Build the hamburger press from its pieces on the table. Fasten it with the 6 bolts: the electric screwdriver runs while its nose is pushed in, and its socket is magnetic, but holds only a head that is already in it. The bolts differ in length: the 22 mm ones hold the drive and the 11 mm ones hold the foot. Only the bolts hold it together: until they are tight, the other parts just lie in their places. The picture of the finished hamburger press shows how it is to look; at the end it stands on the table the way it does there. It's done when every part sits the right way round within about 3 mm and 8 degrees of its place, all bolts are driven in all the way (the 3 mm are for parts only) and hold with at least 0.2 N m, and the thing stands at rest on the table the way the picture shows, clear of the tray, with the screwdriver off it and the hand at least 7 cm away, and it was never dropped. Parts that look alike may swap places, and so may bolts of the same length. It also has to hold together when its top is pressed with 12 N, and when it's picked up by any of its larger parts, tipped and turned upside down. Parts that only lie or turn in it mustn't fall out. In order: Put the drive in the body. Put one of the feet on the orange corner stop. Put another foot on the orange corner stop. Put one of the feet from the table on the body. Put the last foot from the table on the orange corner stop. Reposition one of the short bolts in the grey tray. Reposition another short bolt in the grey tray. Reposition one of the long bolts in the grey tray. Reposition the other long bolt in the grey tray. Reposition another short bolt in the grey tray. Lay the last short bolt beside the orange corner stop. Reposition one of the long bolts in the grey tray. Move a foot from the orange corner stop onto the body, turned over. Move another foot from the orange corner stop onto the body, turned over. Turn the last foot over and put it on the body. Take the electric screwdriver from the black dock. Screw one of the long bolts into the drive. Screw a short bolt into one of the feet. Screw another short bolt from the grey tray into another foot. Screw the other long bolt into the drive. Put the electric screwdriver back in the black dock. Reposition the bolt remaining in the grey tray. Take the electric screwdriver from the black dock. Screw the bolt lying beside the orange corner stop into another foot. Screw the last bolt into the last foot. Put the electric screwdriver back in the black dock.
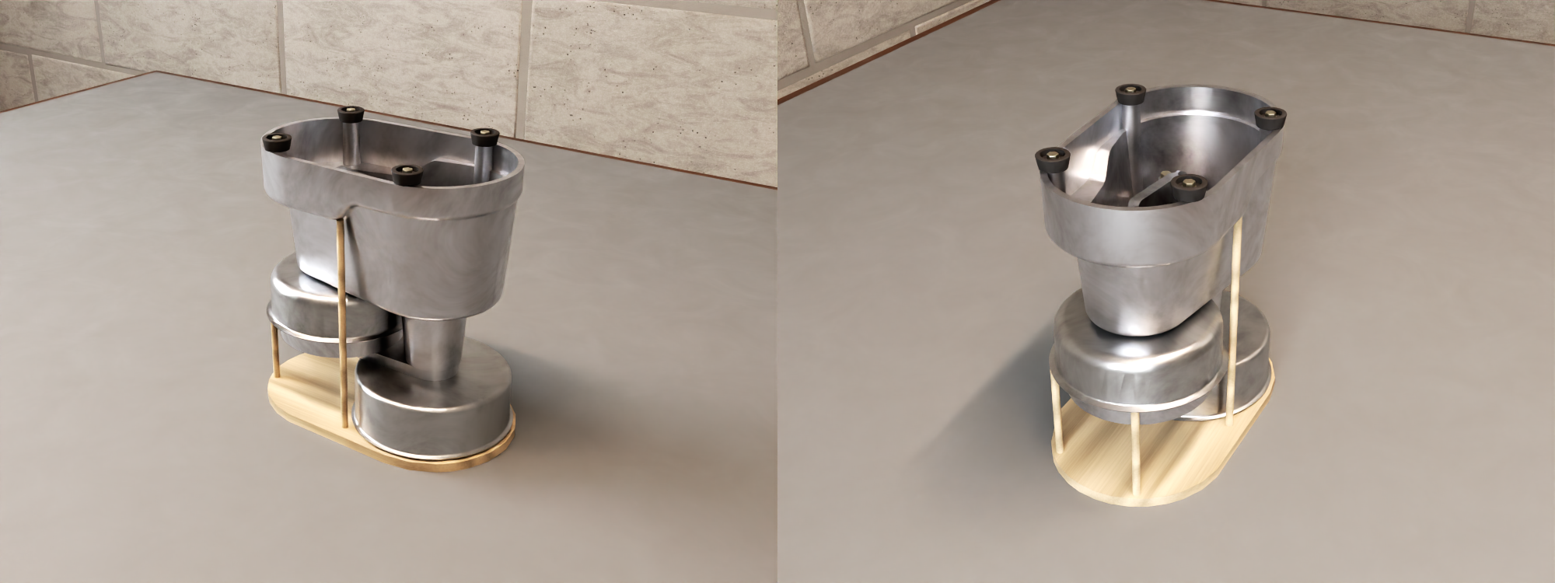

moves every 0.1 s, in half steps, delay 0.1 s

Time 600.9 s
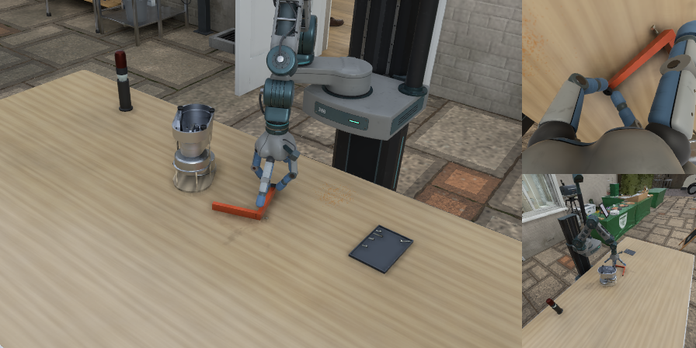C533 R514718571500600496405501531014t500484657i621500641m500518657r378500640e522595617

hold
R498502498
hold
hold
hold
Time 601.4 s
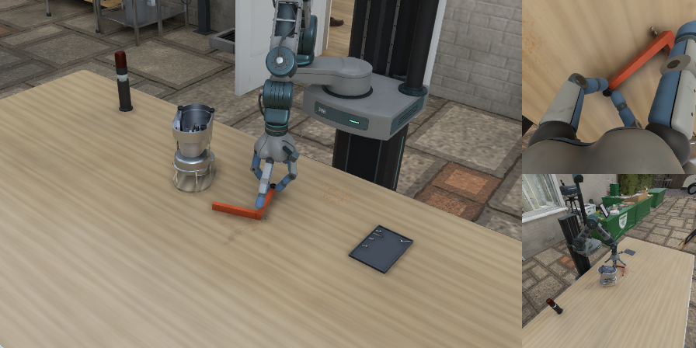C533 R514718570500600496405501531014t500484657i621500641m500518657r378500640e521596616

hold
hold
hold
hold
hold
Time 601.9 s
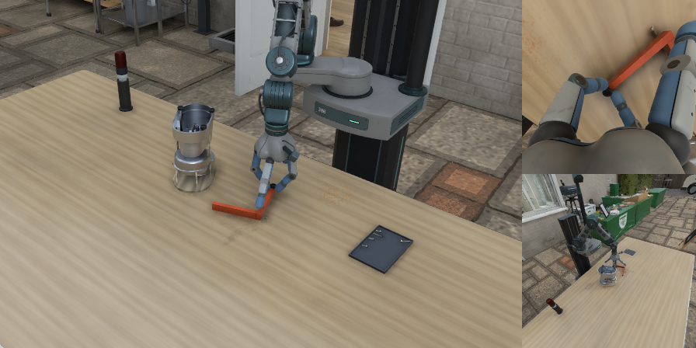C533 R514718570500600496405501531014t500484657i621500641m500518657r378500640e521596616

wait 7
Rt500501500m500499500
Rt500499500m500501500
Rt500496500m500504500
Rt500496500m500504500
Rt500496500m500502500r499500499
Rt500497500i502500498m500501500
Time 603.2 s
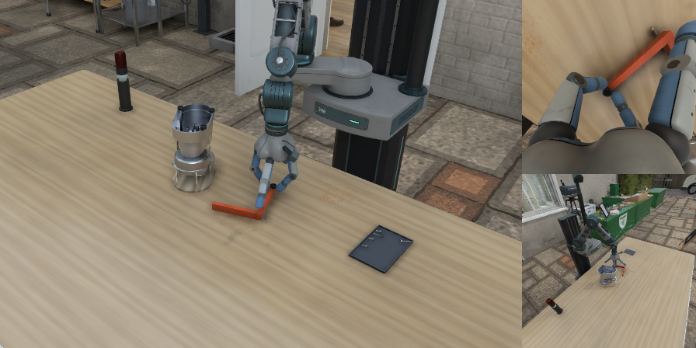C533 R514718570500600496405501531020t500481657i621500641m500520657r378500640e521596616

Rr498500498
Ri502500498
hold
Ri501500499r499500499
Ri501500499
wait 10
R500500502
R501498506
R501498506
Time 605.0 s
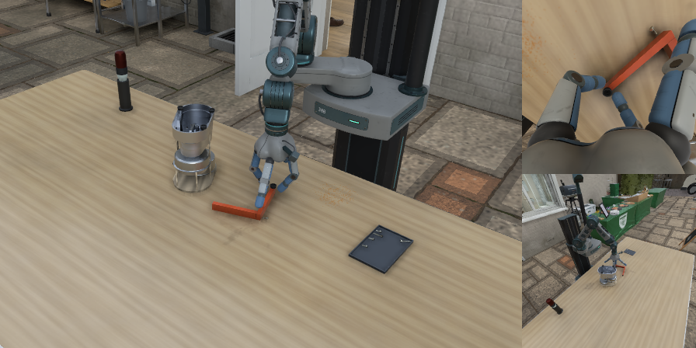C533 R514718570500600496405501531024t500479657i624500638m500521657r376500638e521596616

R501500506
R501500504
hold
hold
Rt500505500m500495500
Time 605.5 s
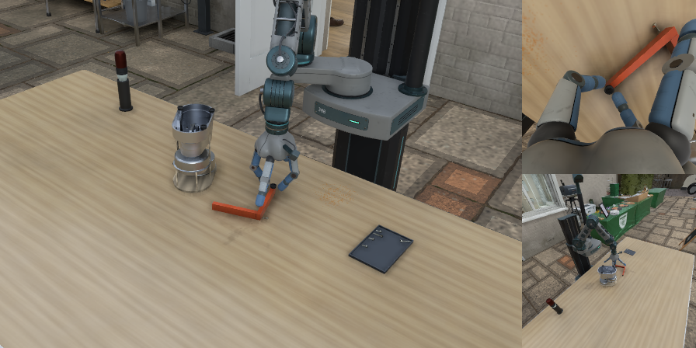C533 R514718572500600496405501531024t500479657i624500638m500521657r376500638e522595617

hold
Rt500505500m500495500
Rt500505500m500495500
Rt500501499m500498499
Ri499500501r501500501
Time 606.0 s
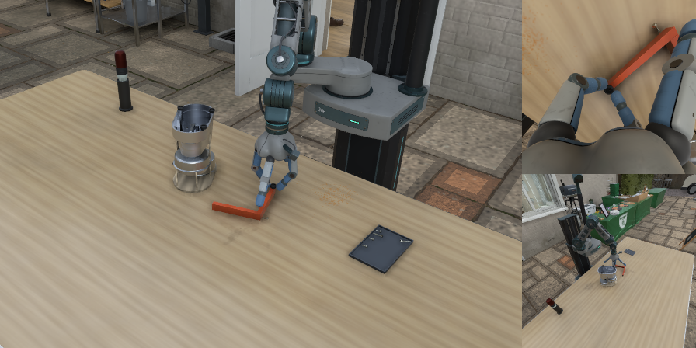C533 R514718572500600496405501531015t500484658i624500638m500517658r376500638e522595617

R500498500i498500502r502500502
R500492500
R500486500
R500482500i499500501
R500484502
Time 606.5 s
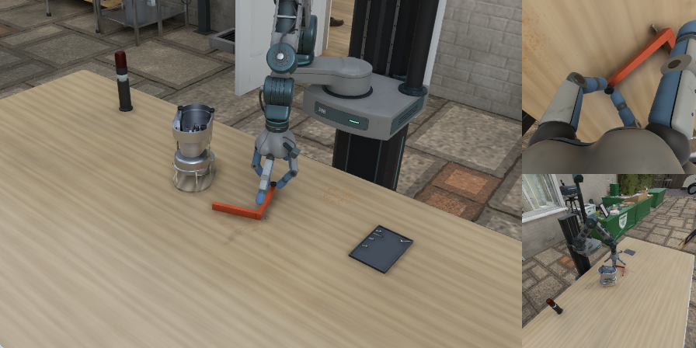C533 R514716572500600496405501531016t500483657i622500640m500517657r378500640e522594618

hold
hold
Rt500501500
hold
hold
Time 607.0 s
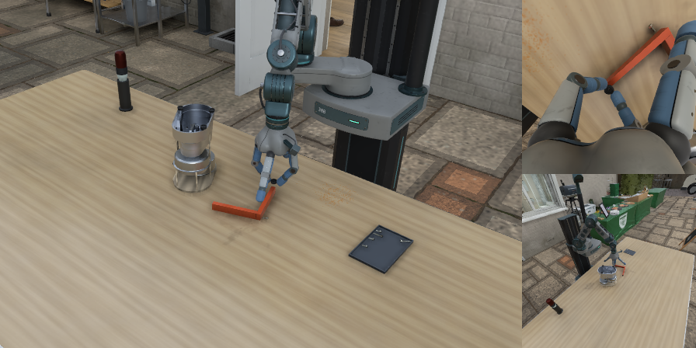C533 R514714572500600496405501531016t500483657i621500641m500517657r378500640e522593619

hold
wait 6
R500498500
R498488498
R498474498
R494452499500496502500
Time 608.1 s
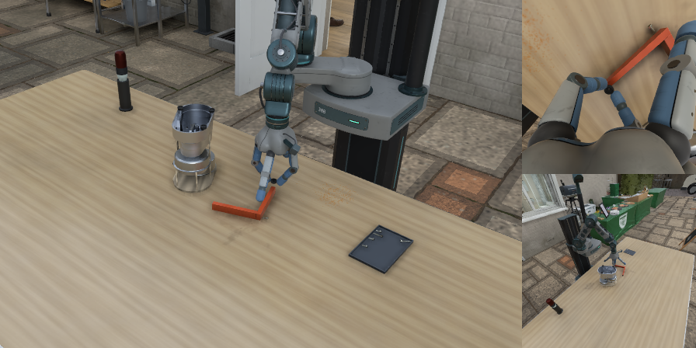C533 R514713572500600496405501531016t500483657i621500641m500517657r378500640e522593620

R490432500502490502500
R478416501502482500500
R466408502502476500500
R450412505502470502500
R438418506502466502500
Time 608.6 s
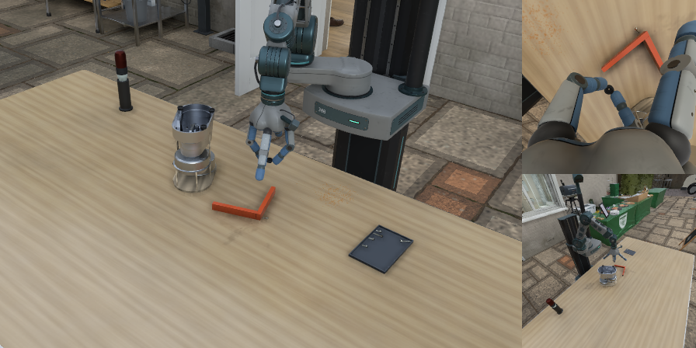C533 R509695572499600496402500520016t500483657i621500641m500517657r378500640e522586630

R426430507504464501500
R418438508504464501500
R410448510504462499500
R406456509502462500500
R404466510502462500500e464518494
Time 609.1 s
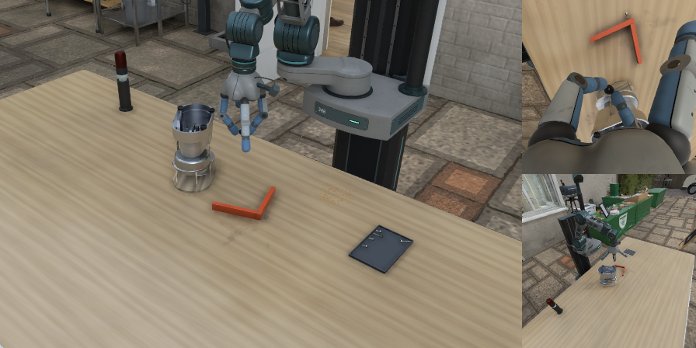C533 R490677574500600498401500487016t500483657i621500641m500517657r378500640e518584636

R404472510502464502500
R402476510502468502500
R401480508502470500500
R402490510502476500500
R406502511500484502500
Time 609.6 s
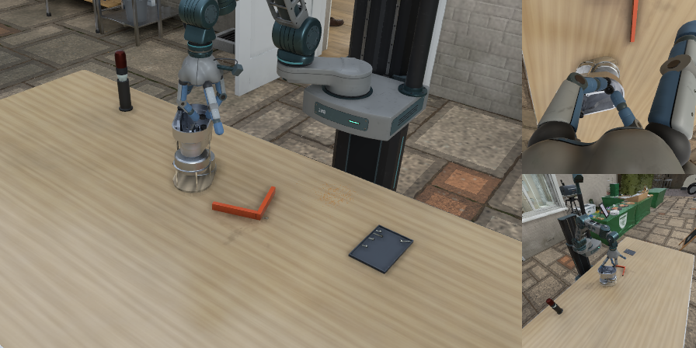C533 R464669577501600500410501456016t500483657i621500641m500517657r378500640e507589633

R430518508500492502500
R458534503
R482536500
R496530501498500502500
R502516502
